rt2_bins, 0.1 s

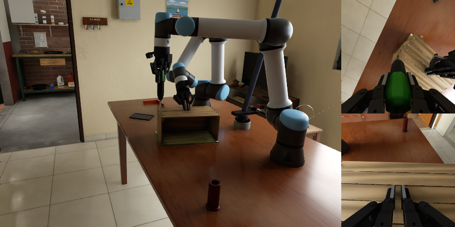R 404 23 182, 13 76 -64, 98 -17 0, 10. L 560 39 349, 2 -4 -100, -87 -49 0, 33. Camera 963 1176 561, -36 -88 -31, -93 37 2

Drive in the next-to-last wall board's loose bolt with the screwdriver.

0 128 128 128 128 128 128 225 128 128 128 128 128 128 184
